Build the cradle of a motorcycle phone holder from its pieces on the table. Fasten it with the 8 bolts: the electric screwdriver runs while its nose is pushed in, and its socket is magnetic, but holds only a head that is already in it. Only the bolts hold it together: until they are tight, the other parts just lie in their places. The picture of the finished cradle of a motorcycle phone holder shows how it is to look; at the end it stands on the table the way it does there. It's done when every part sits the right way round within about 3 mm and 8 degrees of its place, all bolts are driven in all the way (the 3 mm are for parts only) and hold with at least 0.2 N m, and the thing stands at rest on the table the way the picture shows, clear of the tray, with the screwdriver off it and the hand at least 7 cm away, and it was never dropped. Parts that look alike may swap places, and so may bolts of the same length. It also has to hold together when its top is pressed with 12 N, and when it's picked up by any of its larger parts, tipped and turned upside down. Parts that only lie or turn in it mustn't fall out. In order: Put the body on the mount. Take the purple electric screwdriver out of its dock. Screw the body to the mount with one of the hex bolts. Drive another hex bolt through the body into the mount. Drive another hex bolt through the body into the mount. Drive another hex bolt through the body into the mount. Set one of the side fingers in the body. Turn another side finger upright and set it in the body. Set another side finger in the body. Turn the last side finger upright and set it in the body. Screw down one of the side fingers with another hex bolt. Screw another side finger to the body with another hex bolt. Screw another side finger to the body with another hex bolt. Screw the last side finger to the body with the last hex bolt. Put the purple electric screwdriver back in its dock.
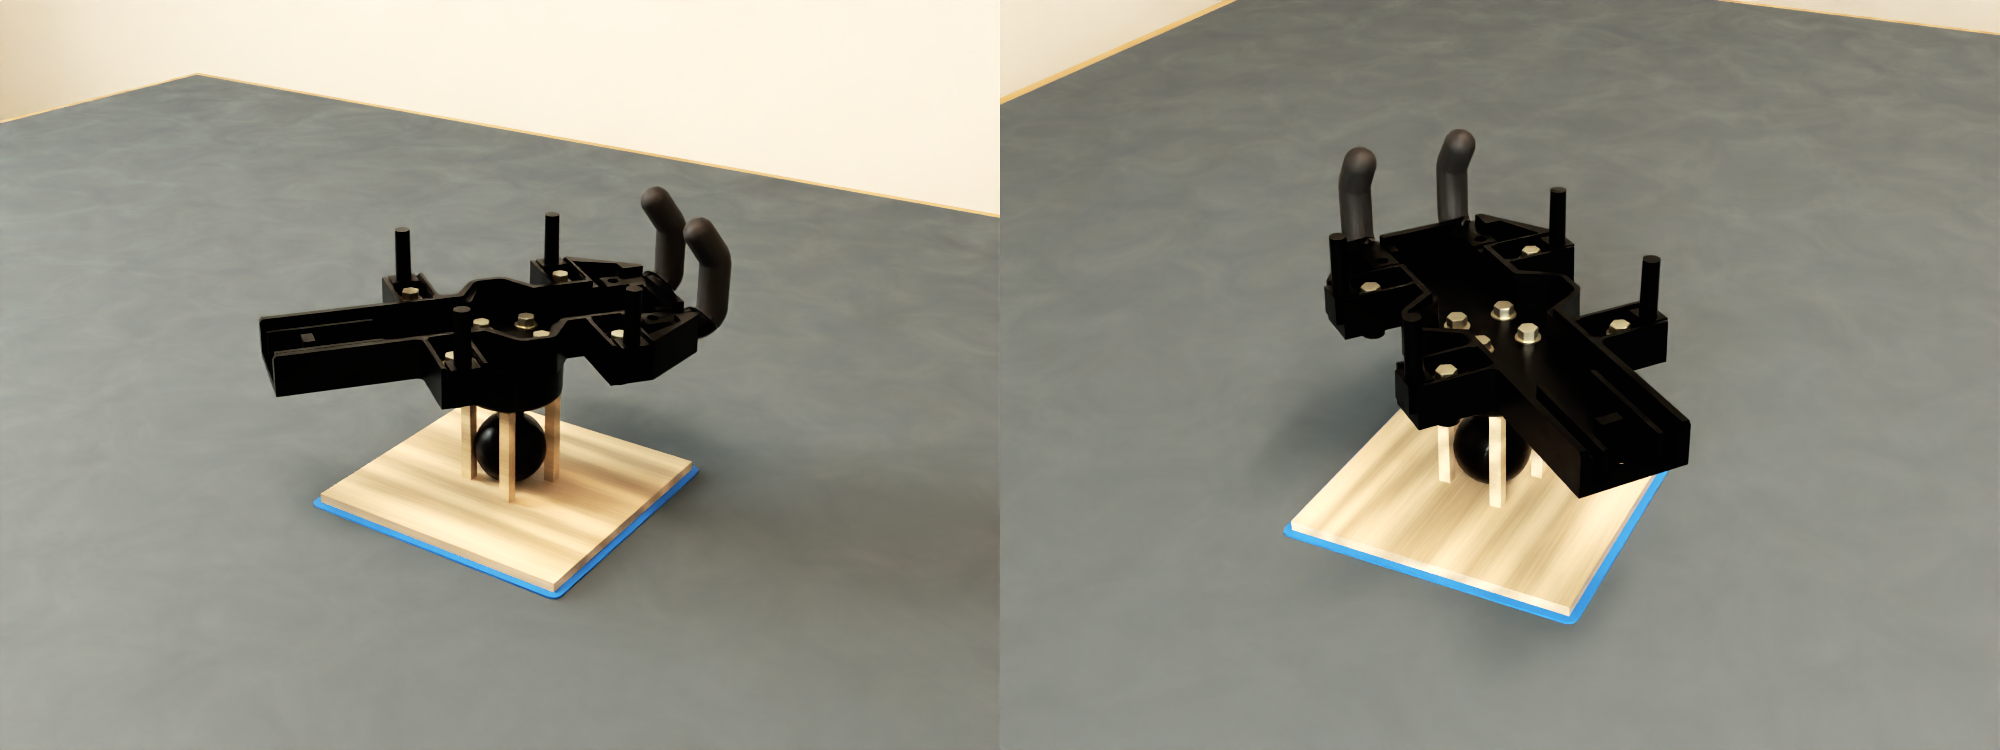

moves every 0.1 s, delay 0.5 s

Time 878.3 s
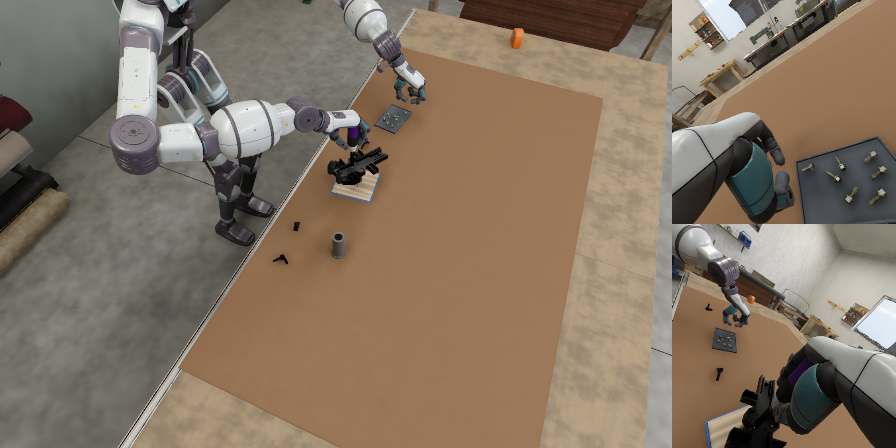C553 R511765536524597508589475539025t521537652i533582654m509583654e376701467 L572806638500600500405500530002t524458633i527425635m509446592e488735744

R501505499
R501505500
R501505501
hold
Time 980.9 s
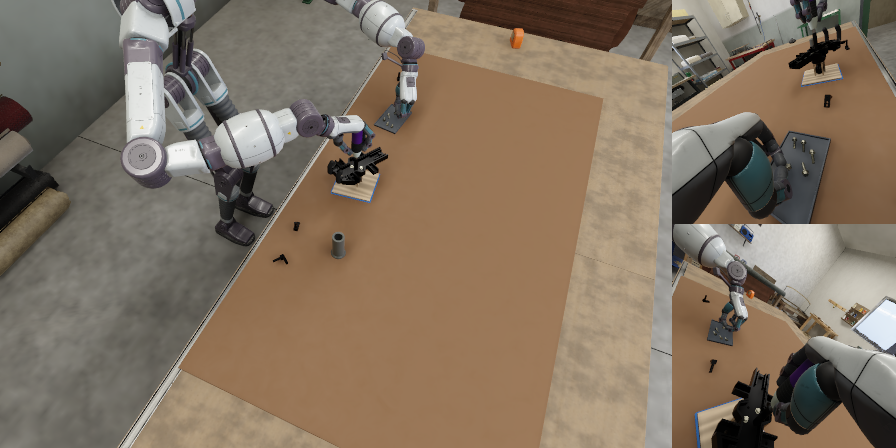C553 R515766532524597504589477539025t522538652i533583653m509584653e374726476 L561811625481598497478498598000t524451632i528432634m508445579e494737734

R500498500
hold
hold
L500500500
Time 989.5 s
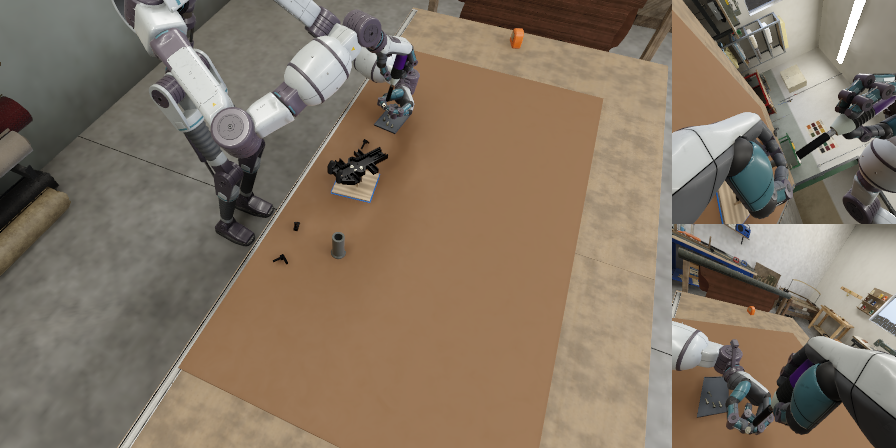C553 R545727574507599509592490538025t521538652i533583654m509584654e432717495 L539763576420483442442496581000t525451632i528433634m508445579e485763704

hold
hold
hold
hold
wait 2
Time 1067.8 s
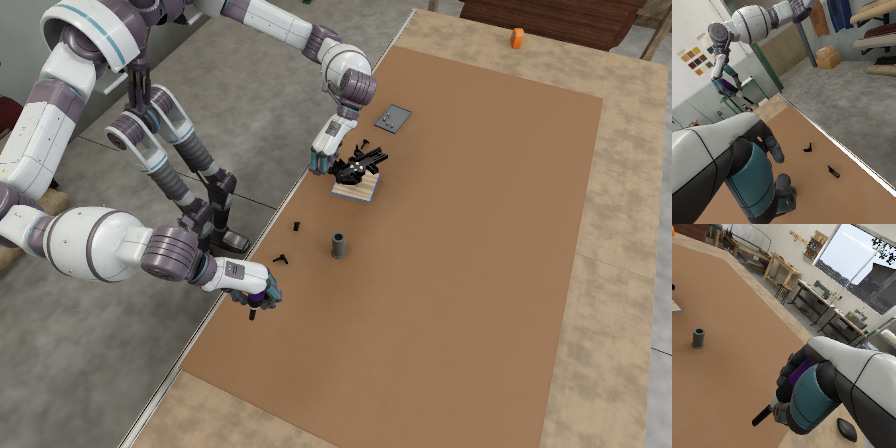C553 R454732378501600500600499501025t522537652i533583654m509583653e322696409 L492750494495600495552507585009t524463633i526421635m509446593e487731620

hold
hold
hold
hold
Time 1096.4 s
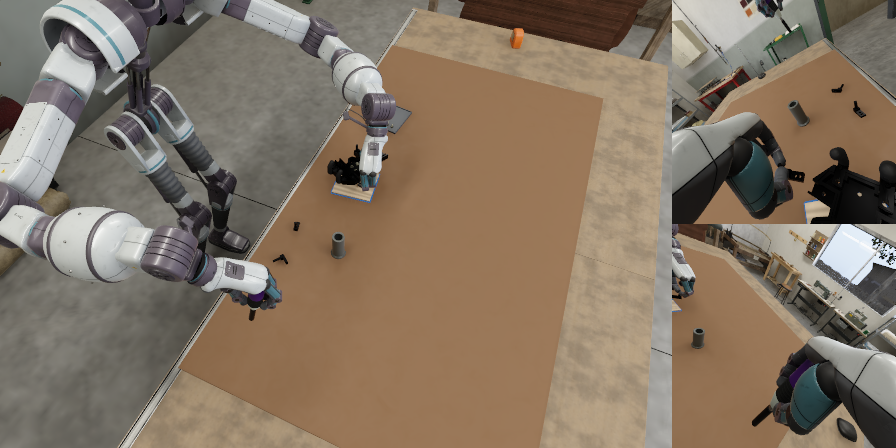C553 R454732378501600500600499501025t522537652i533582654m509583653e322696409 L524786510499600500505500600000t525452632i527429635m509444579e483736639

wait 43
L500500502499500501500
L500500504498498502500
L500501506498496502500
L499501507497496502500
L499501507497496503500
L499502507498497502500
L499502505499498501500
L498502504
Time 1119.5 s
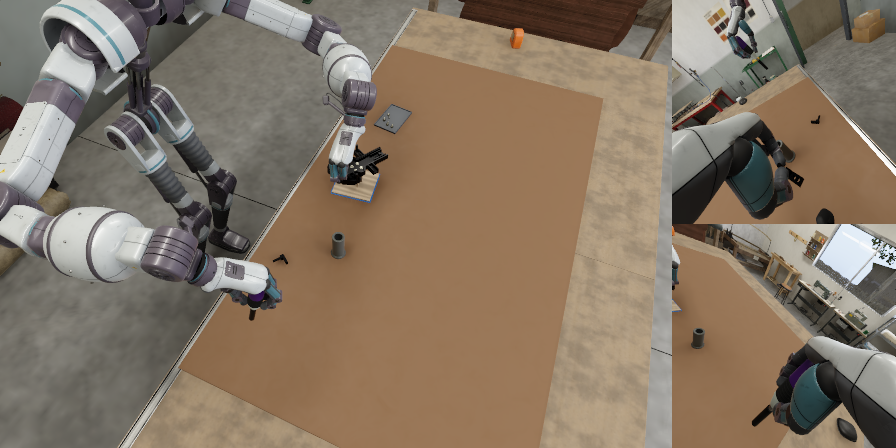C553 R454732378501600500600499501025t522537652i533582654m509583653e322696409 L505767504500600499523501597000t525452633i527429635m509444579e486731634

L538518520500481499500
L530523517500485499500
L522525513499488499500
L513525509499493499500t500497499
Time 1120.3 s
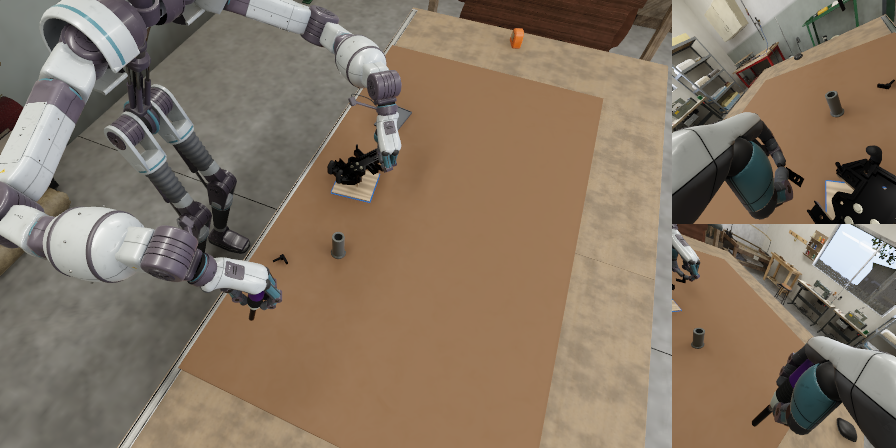C553 R454732378501600500600499501025t522537652i533582654m509583653e322696409 L539776521500600500471500596000t525452633i527429635m509444579e484730647

hold
hold
L499499500
hold
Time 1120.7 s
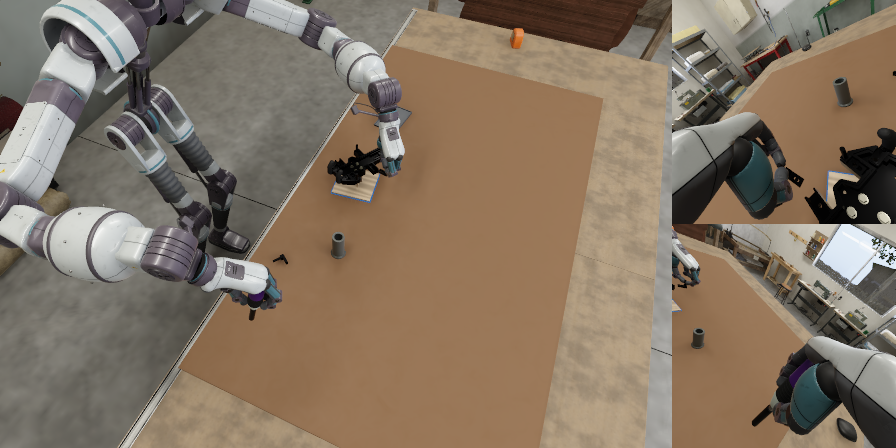C553 R454732378501600500600499501025t522537652i533582654m509583653e322696409 L542784523501600499466501594000t524452633i527429635m509444579e482734649

hold
hold
hold
hold
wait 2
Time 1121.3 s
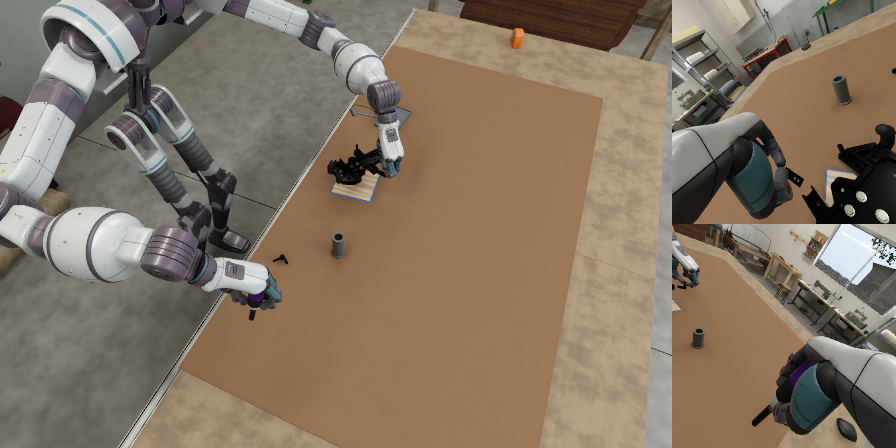C553 R454732378501600500600499501025t522537652i533582654m509583653e322696409 L541785524501600499466501594000t524452633i527429635m509444579e482735649

hold
hold
hold
hold
hold
hold
hold
Lt501497499
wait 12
Ri498489497
hold
hold
hold
hold
hold
hold
hold
L499501502498499500500i501504498
L497503504497498500500
L496504506497497500500
L496503505
L496502504499499500500
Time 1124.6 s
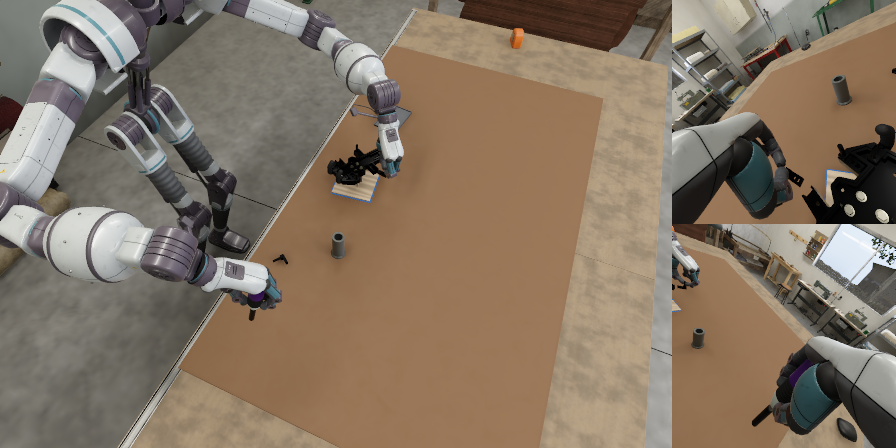C553 R454732378501600500600499501025t522537652i533582654m509583653e322696409 L541785524501600499466501594000t524452633i527429635m509444579e482735649

L497501504
L498501504
L500501503500501500500
L501501502500503501500e503496501
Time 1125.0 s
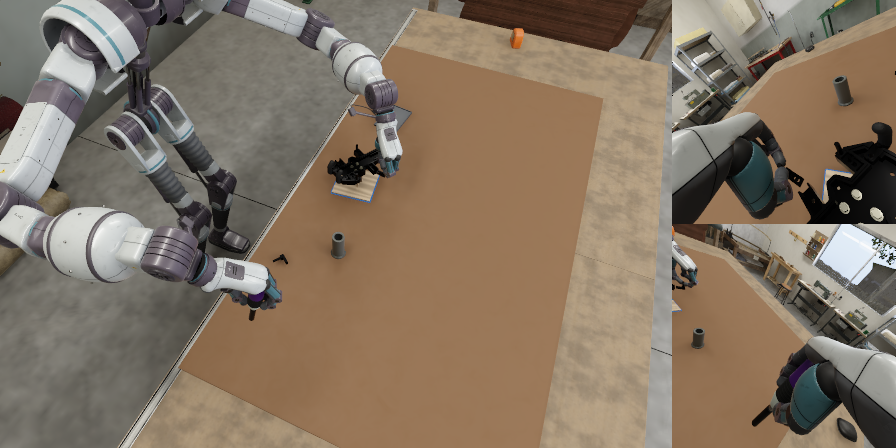C553 R454732378501600500600499501025t522537652i533582654m509583653e322696409 L540786525501600496463504593000t525452633i527429635m509444579e480736652

L501500501500506501500
Rt501522492 L501499500500508500500
L499499498500512500500
L497500498500515500500
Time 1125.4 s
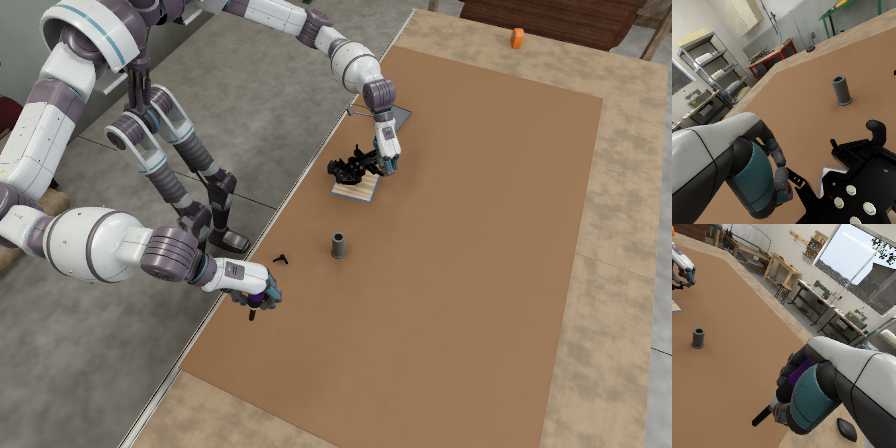C553 R454732378501600500600499501025t522537652i533582654m509583653e322696409 L539787526501600495463505593000t525452633i527429635m509444579e479736654

Ri498490497 L496501499500517500500
L495500500500517500500
L495500501500514501500
Rt502522493 L494499501500510501500
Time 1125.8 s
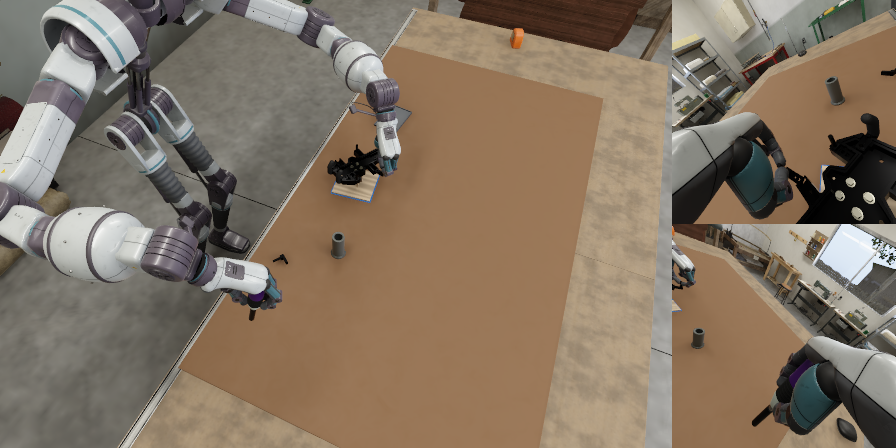C553 R454732378501600500600499501025t522537652i533582654m509583653e322696409 L540787526501600495472504596000t525452633i527429635m509444579e480735654

L495500503500505500500
L496500504500501500500
L496501506
L497500506
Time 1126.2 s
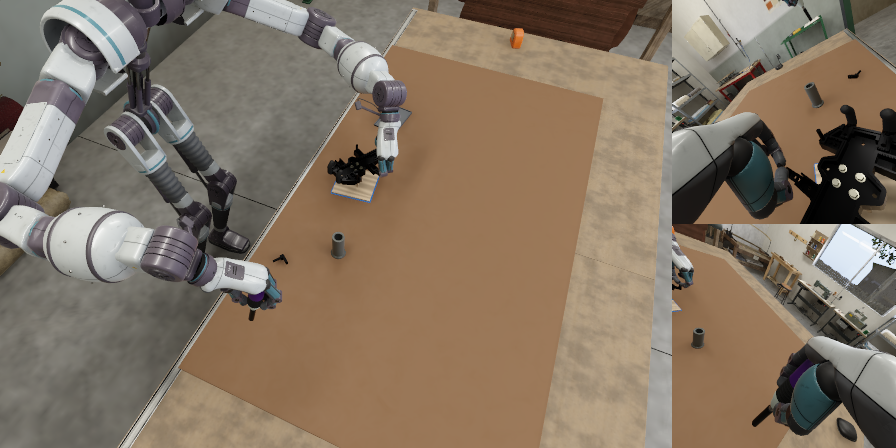C553 R454732378501600500600499501025t521537652i533582654m509583653e322696409 L538787526500600496495504600000t525452633i527429635m509444579e481734651

L497500505
L497500505
L496501505
L497501505
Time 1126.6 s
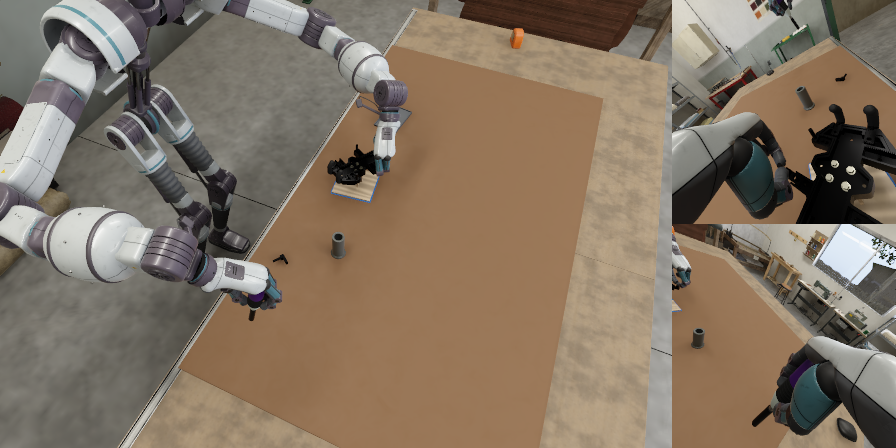C553 R454732378501600500600499501025t521537652i533582654m509583653e322696409 L536787527499600496501504600000t525452633i527429635m509444579e481734651

hold
L499501502
hold
L499502500
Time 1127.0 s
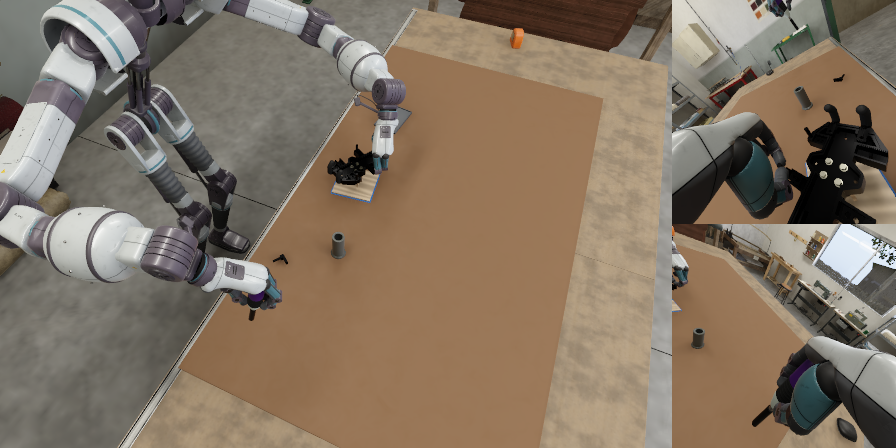C553 R454732378501600500600499501025t521537652i533582654m509583653e322696409 L535787529499600496501504600000t525452633i527429635m509444579e481734653

Rt501522493 L500501500
hold
hold
hold
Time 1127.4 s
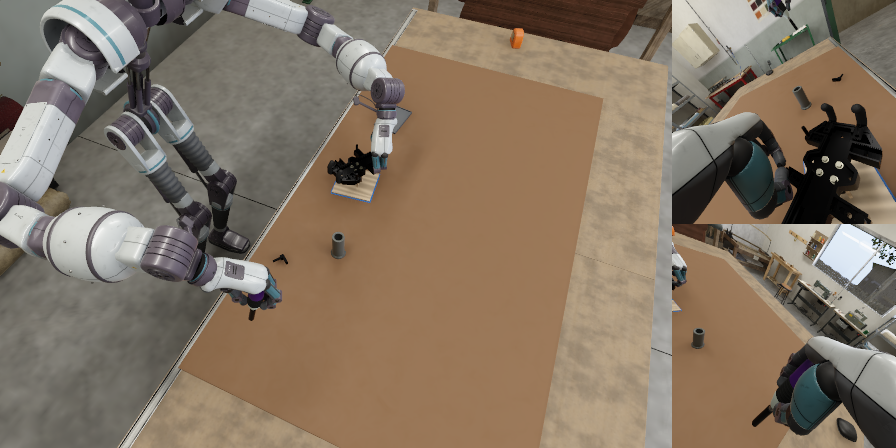C553 R454732378501600500600499501025t521537652i533582654m509583653e322696409 L534788531499600496501504600000t525452633i527429635m509444579e480735655

hold
hold
hold
hold
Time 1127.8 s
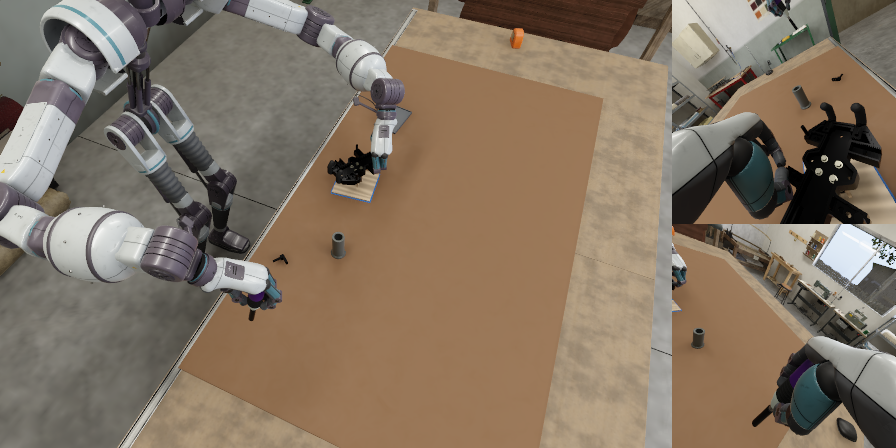C553 R454732378501600500600499501025t521537652i533582654m509583653e322696409 L534788531499600496501504600000t525452633i527429635m509444579e480735655

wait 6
Li500503499
hold
hold
hold
Li501504498
hold
hold
Rt502522493
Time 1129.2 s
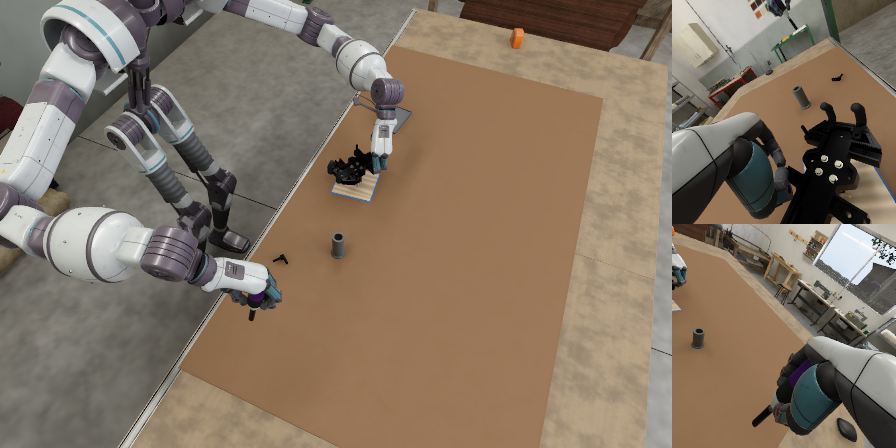C553 R454732378501600500600499501025t521537652i533582654m509583653e322696409 L534788531499600496501504600000t525452633i527429635m509444579e480735655

Lt500498499i500502499
Lt500499500i500501500
Lt500501500i500499500
hold
Lt500501500i500499500
Ri499490497 Lt500501500i500499500
Lt500502500i500498500
hold
Lt500503500m500501502
Lt500506500i499496500m500501507
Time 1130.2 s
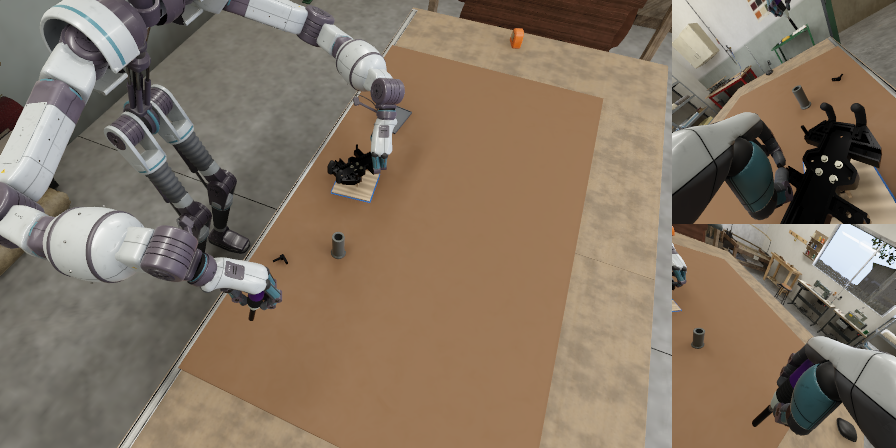C553 R454732378501600500600499501025t521537652i533582654m509583653e322696409 L534788531499600496501504600000t524454633i527427635m509444579e480735655

Li499497500m500502509
Lm500501509
Lm500500507
hold
Lt500502500i500498500
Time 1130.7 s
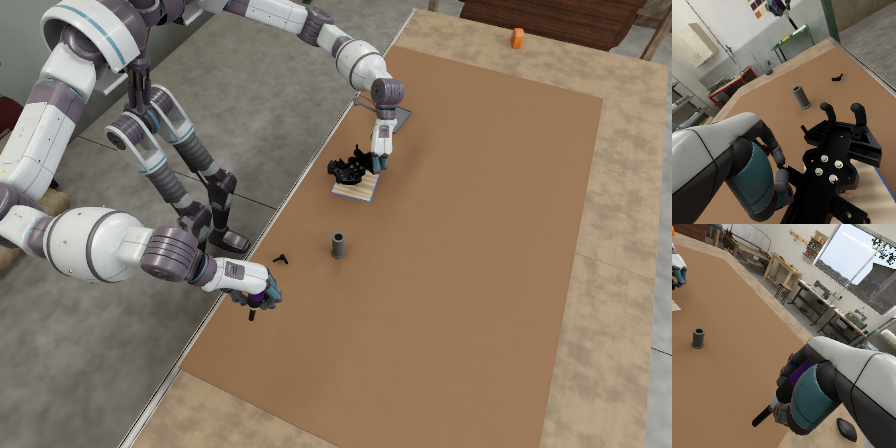C553 R454732378501600500600499501025t521537652i533582653m509583653e322696409 L534788531499600496501504600001t524456633i527425635m509445580e480735655

L500499500
L500497501
L499495501m499500501
L499491500500499500500
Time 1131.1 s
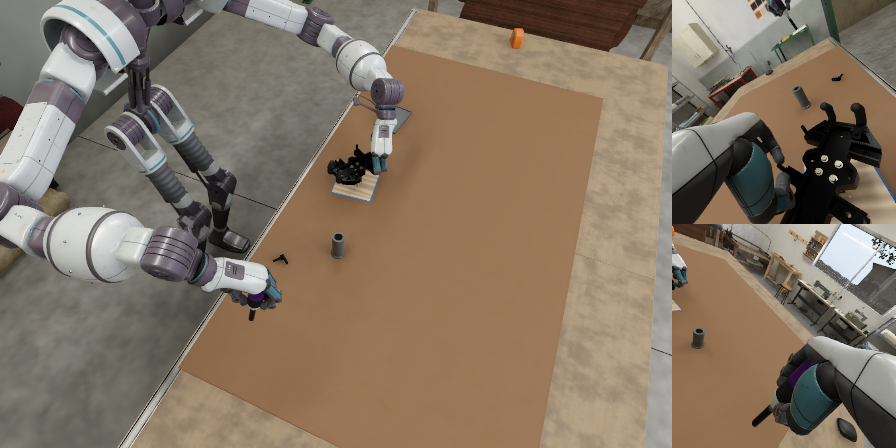C553 R454732378501600500600499501025t521537652i533582653m509583653e322696409 L534788531499600496501504600006t524461633i526423635m509446591e480735655

L497485497500499499500e503492502
L493479493500498498500
L488473489501497496500
L482470485502496494500
L476466481502495493500
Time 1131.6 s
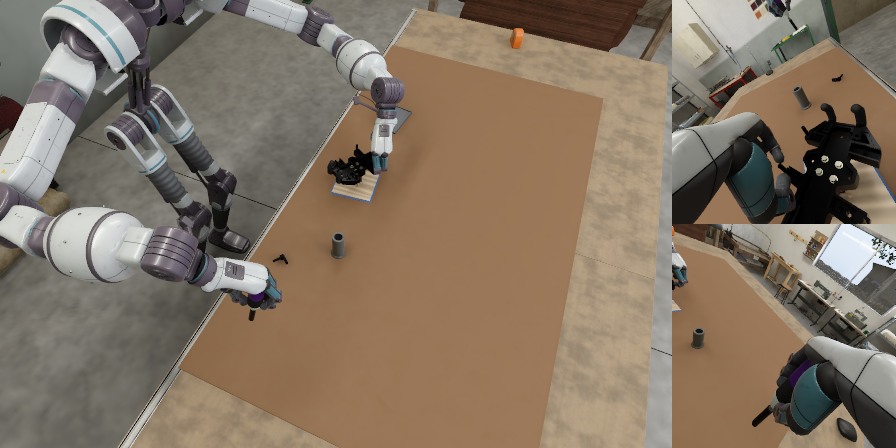C553 R454732378501600500600499501025t521537652i533582653m509583653e322696409 L534787531499600496501504600009t524463633i526421635m509446592e480734655

L471468477502494492500
L469471474502493491500
L468475471502493491500
L465483469502493491500
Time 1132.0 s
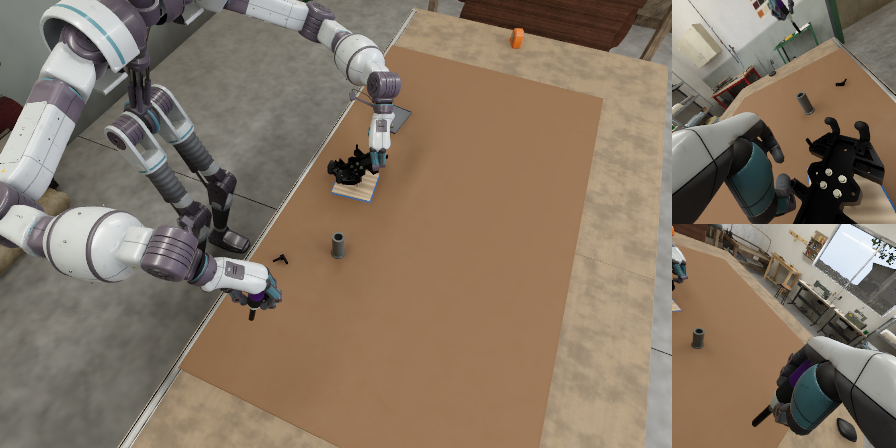C553 R454732378501600500600499501025t521537652i533582653m509583653e322696409 L531780528502600496498504600009t524463633i526421635m508446593e481731656

L464490466502493491500e505505468
L462495464502494491500
L462498464503494491500
L461500465503494491500
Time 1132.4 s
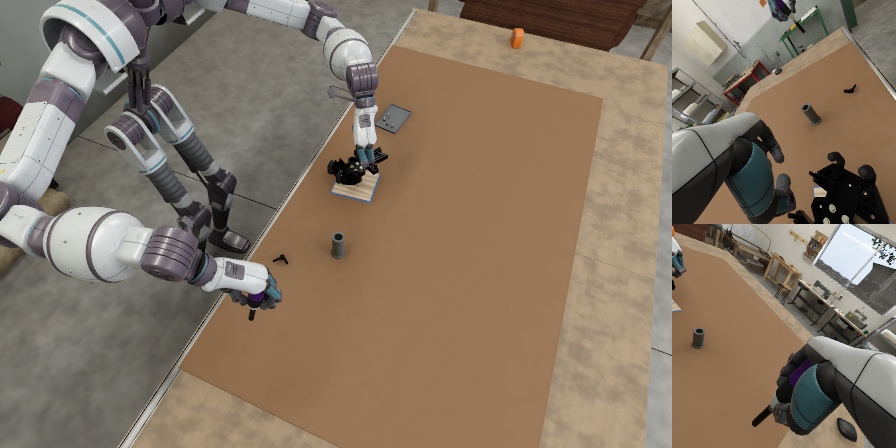C553 R454732378501600500600499501025t521537652i533582653m509583653e322696409 L521766519514599500490501599009t524463633i526421635m508446593e484729653

L461500465502494491500
Rt503523493 L460501465502494492500
L460501465502494492500e494508448
L460501465502495493500
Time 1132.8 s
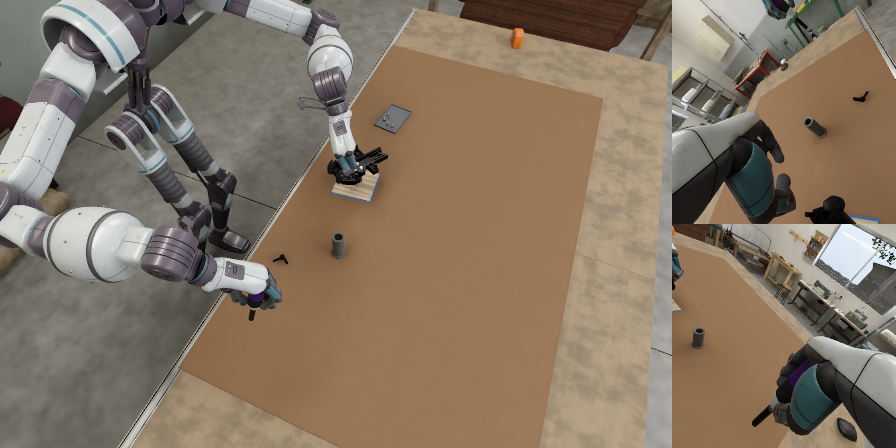C553 R454732378501600500600499501025t521537652i533582653m509583653e322696409 L507761506525597505480501598009t524463633i526421635m508446593e486731640

L461502465502495493500
L462504466502495494500
L464506468502496493500e485503451
L468512471502496493500
